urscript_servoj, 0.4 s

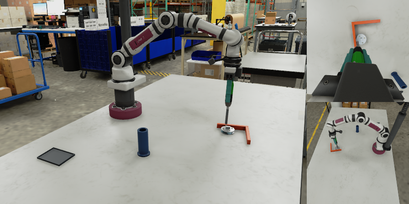R joints -6 49 63 -23 82 -23, 512 52 150, -1 0 -100, 9 -100 0, 27. Camera 748 -943 504, -49 80 -35, 86 51 -3
servoj([-0.1001, 0.8469, 1.0933, -0.4073, 1.4336, -0.4017])
rq_move(169)

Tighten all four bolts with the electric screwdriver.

servoj([-0.1001, 0.8490, 1.0959, -0.4051, 1.4278, -0.4000])
rq_move(255)
